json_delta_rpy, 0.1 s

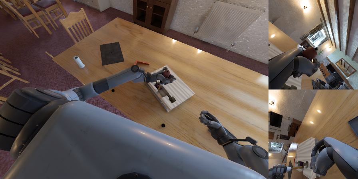R 360 -285 121, 35 94 1, 77 -29 -56, 0, tips 18 39 107, 24 50 109, 6 43 72, -13 41 64. L 436 -86 212, -43 -90 3, -90 43 -3, 0, tips 39 -59 105, 24 -37 71, 6 -35 70, -12 -32 65. Base. Head 21 62. Camera 110 23 647, 44 17 -88, 36 -93 0

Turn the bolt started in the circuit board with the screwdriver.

{"left": {"position": {"x": 4.2, "y": -1.7, "z": -0.6}, "rotation": {"roll": 0.0, "pitch": 0.2, "yaw": 4.2}}}
